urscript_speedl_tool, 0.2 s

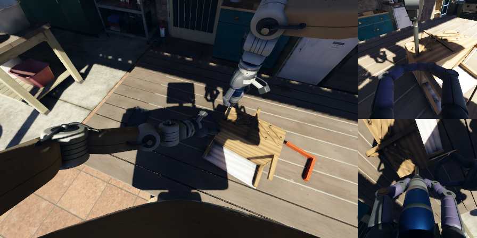R 204 428 380, -1 100 1, -86 -1 -51, 22, tips 0 -20 145, 0 19 146. L 155 515 349, 80 38 47, 51 0 -86, 0, tips 0 6 129, 0 -5 130. Base. Head 0 55. Camera 692, 0 82 57, 100 0 0

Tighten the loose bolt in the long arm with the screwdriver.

speedl(in_tool([-0.001, -0.003, -0.011, 0.00, 0.00, 0.00]), a=5) # right
rq_move(240) # right
set_thumb([0.000, 0.000, 0.000]) # right
set_index([0.000, 0.000, 0.000]) # right
speedl(in_tool([0.000, 0.000, 0.000, 0.00, 0.00, 0.00]), a=5) # left
rq_move(255) # left
set_thumb([0.000, 0.000, 0.000]) # left
set_index([0.000, 0.000, 0.000]) # left
set_base([0.000, 0.000, 0.00])
set_head([0.00, 0.00])
